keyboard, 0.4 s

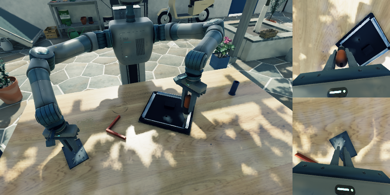R -374 678 427, 1 100 7, -100 1 -1, 13. L 192 555 576, 1 100 1, -60 0 80, 36. Base. Camera 743, -2 64 76, 100 3 0

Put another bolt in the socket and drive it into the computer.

R> a5 f24 s3 i1 e2 L> x36
